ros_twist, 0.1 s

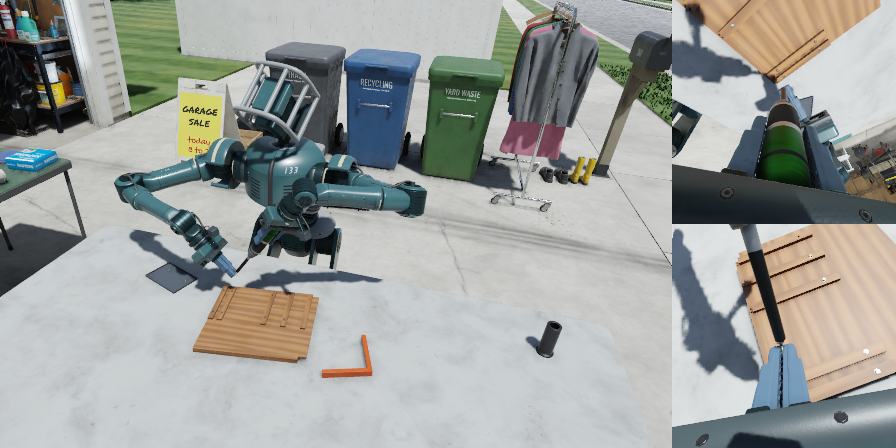R 385 -35 98, 0 71 -70, 100 0 0, 2. L 387 80 243, 0 -57 -82, 74 -55 38, 35. Base. Camera 1360 533 930, -83 -21 -51, -27 96 4

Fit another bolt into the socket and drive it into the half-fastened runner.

right_twist: {linear: {x: 0.000, y: 0.000, z: 0.000}, angular: {x: 0.00, y: 0.00, z: 0.00}}
right_gripper: {position: 0.000}
left_twist: {linear: {x: 0.002, y: 0.003, z: 0.008}, angular: {x: 0.02, y: 0.10, z: 0.06}}
left_gripper: {position: 0.000}
cmd_vel: {linear: {x: 0.000, y: 0.000}, angular: {z: 0.00}}
